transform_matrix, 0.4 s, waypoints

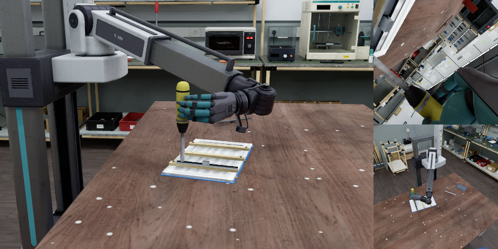R 439 -533 919, -100 9 3, -9 -99 -5, 28, tips 15 22 122, 21 65 123, 4 65 123, -12 65 120, -27 61 108. Base. Camera 533 -1573 1165, -8 96 -26, 100 8 0
matrix: -0.024 -0.088 -0.996 0.439 0.054 -0.995 0.086 -0.533 -0.998 -0.052 0.028 0.919; gripper: 0.028; thumb: 0.015 0.022 0.122; index: 0.021 0.065 0.123; middle: 0.004 0.065 0.123; ring: -0.012 0.065 0.120; little: -0.027 0.061 0.108
base: 0.000 0.000 0.000

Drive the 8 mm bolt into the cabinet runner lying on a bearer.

matrix: -0.024 -0.088 -0.996 0.439 0.055 -0.995 0.086 -0.533 -0.998 -0.052 0.028 0.919; gripper: 0.013; thumb: 0.015 0.049 0.113; index: 0.020 0.051 0.120; middle: 0.005 0.057 0.120; ring: -0.013 0.061 0.119; little: -0.028 0.060 0.108
